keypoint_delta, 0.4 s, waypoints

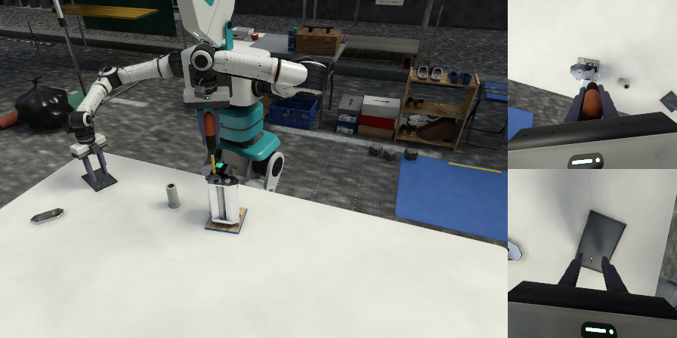R -664 842 1167, 0 100 0, 55 0 83, 46. L -146 549 940, -1 100 1, -100 -1 -9, 29. Base. Camera 887, -1 58 82, 100 2 0

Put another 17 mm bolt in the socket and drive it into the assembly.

R500500500 L501503502512501498492500496 B500500500
